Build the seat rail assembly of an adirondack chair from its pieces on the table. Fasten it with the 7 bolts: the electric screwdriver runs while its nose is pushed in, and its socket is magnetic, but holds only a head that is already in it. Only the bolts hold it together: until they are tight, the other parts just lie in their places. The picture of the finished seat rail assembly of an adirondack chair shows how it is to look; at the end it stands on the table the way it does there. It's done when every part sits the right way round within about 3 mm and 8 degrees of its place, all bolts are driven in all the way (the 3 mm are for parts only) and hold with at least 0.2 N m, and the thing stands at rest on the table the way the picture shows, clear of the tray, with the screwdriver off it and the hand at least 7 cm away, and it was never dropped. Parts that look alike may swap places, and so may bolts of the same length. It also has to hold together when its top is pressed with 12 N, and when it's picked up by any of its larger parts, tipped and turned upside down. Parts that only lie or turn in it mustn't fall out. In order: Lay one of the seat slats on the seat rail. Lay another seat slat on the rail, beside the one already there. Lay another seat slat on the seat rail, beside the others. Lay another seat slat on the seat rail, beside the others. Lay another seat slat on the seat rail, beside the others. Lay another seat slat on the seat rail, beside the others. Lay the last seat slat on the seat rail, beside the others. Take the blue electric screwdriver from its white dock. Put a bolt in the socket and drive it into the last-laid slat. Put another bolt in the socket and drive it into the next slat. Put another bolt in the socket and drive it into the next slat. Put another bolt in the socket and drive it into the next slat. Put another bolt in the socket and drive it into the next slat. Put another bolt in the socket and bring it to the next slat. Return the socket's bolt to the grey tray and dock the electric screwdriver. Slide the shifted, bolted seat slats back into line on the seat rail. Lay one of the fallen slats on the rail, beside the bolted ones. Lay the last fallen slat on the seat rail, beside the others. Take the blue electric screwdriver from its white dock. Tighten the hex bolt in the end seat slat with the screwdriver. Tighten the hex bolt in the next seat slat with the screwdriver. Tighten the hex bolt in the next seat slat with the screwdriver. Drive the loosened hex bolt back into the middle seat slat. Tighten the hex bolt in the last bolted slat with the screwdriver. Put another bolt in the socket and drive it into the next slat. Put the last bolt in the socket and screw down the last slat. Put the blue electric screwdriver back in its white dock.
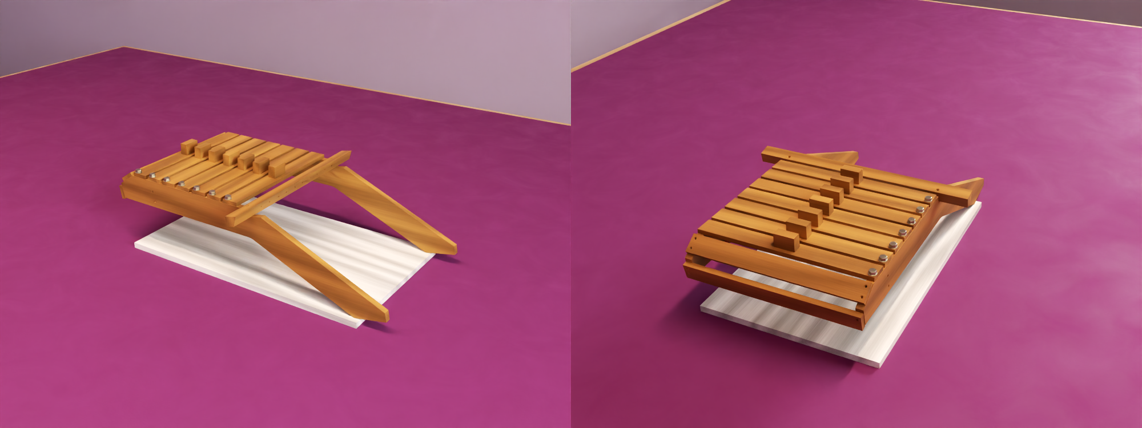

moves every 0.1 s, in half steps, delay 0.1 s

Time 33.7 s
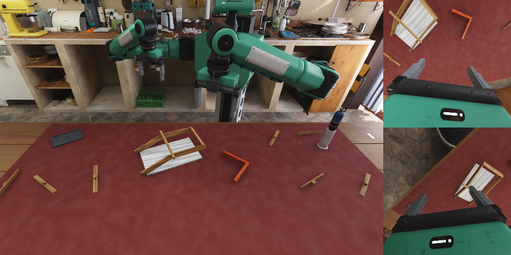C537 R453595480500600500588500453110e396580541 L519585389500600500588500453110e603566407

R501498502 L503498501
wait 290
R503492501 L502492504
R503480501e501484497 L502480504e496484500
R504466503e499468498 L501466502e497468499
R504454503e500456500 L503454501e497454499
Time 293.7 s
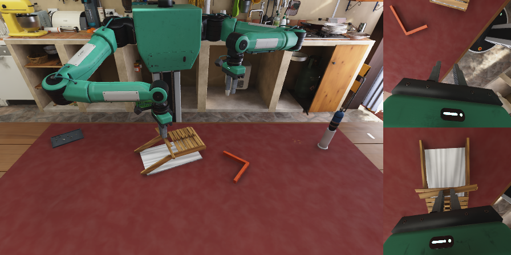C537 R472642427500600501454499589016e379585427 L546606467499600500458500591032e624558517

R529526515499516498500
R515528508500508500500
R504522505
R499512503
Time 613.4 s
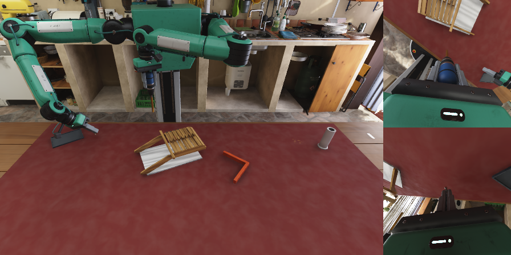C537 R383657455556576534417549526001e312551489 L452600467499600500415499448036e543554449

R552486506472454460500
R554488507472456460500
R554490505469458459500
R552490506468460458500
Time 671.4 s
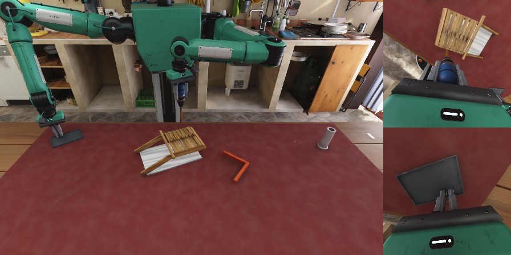C537 R325670460500600500411500455009e312531499 L488608454500600499415499448036e581559463

R508500494500506500500
R505502496
R502504499
R501506502
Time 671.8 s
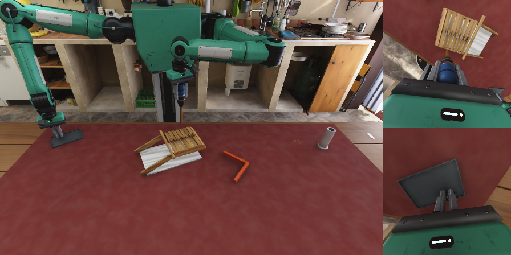C537 R325671459500600501409500458009e311532498 L488608454500600499415499448036e581559463

R499506503
hold
R501502502
hold
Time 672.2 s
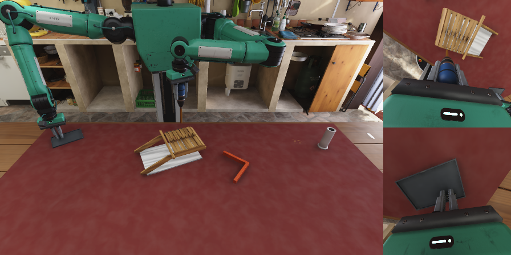C537 R325672459500600500409500458009e311533498 L488608454500600499415499448036e581559463

R501502502
R501498502
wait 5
R501498502500500500503
R501498502500500500503
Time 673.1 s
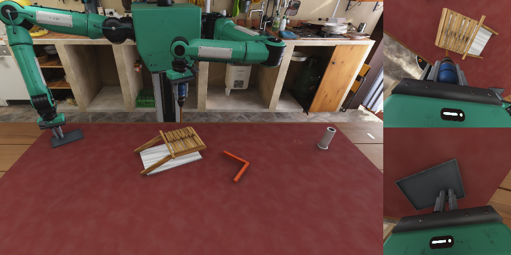C537 R325672459500600501410501457012e311533498 L488608454500600499415499448036e581559463

R501498502498500501495
hold
hold
hold
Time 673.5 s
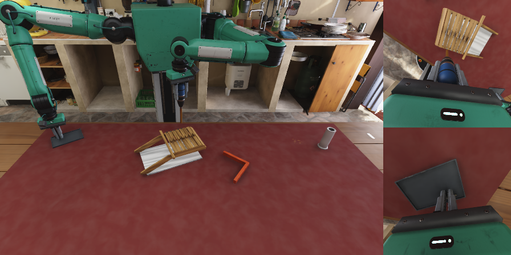C537 R325672459500600500410500457006e311533498 L488608454500600499415499448036e581559463

R501498502500500500497
hold
hold
R502498504500500500506
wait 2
R501498502
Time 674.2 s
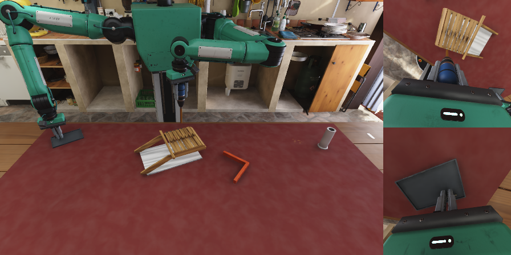C537 R325672459500600500410500457006e311533498 L488608454500600499415499448036e581559463

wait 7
R504498498
R504498494
R505498491
R507496492
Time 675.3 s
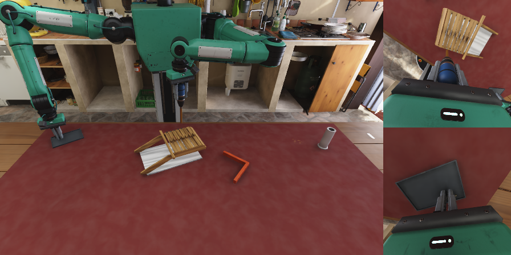C537 R326672458500600500410500457006e311534497 L488608454500600499415499448036e581559463

R509496491
R506498490
R505498491
R505498493
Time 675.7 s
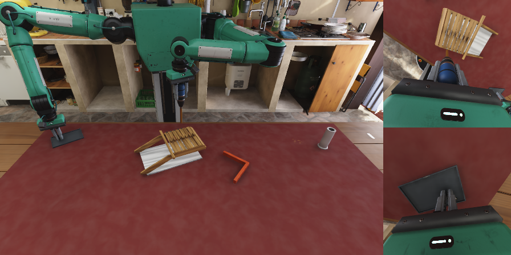C537 R327672456500600500410500457006e311535497 L488608454500600499415499448036e581559463

R505498496
R504498498
hold
R503496501500500500514
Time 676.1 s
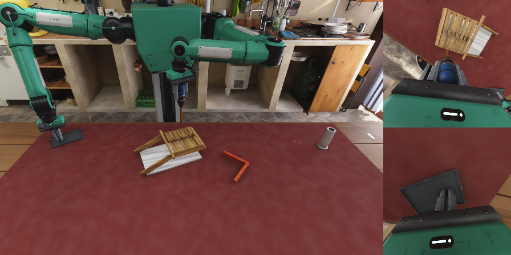C537 R327672454500600500410500457006e311535497 L488608454500600499415499448036e581559463

R501496502500500500504
hold
R501498506
R500498509
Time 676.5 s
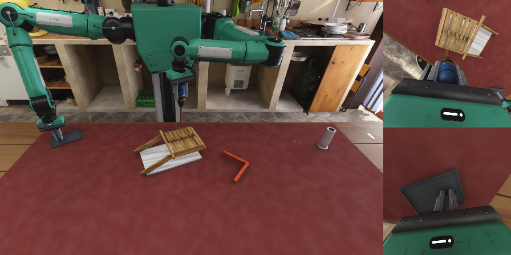C537 R327672454500600500410500457010e311535497 L488608454500600499415499448036e581559463

R497498512
R495498513
R497498512
R496498511
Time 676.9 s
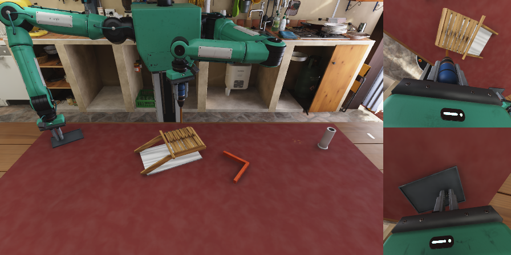C537 R326672457500600500410500457010e311534497 L488608454500600499415499448036e581559463

R496498511
R494498512
hold
hold
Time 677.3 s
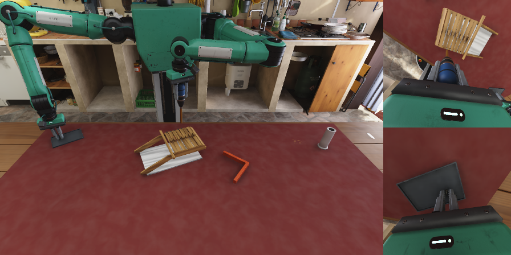C537 R325672458500600500410500457010e311533497 L488608454500600499415499448036e581559463

hold
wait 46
R500500504
hold
hold
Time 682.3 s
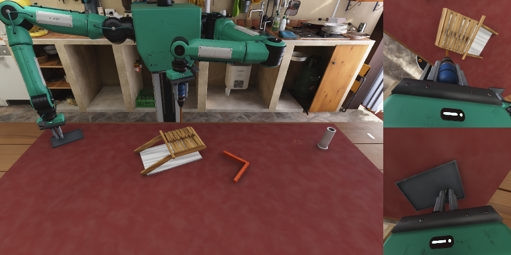C537 R325672459500600500410500457010e311533497 L488608454500600499415499448036e581559463

R501498502500500500497
R501498502500500500505
hold
hold
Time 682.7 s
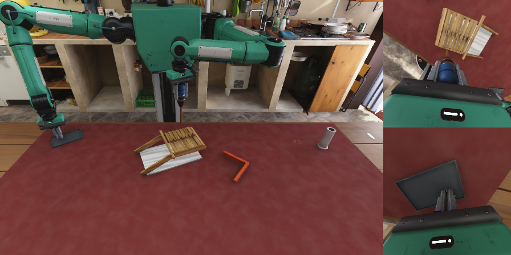C537 R325672459500600500410500457005e311533497 L488608454500600499415499448036e581559463

R501498502500500500495
hold
hold
hold
